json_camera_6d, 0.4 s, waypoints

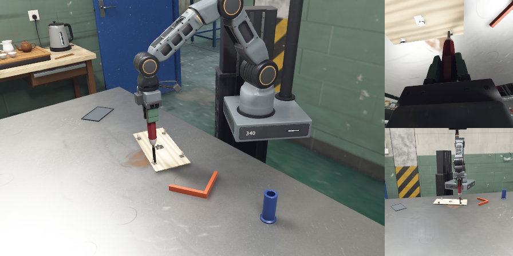R -145 -40 1190, 3 90 44, 45 38 -81, 28. Base. Camera 1477, -2 -88 -47
{"arm": {"position": [-0.145, -0.040, 1.190], "rotation": [0.892, -0.220, 0.394, 0.451, 0.380, -0.808], "gripper": 0.028}, "base": [0.000, 0.000, 0.000]}

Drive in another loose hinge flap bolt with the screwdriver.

{"arm": {"position": [-0.180, -0.056, 1.261], "rotation": [0.894, -0.219, 0.391, 0.395, -0.026, -0.918], "gripper": 0.000}, "base": [0.000, 0.000, 0.000]}
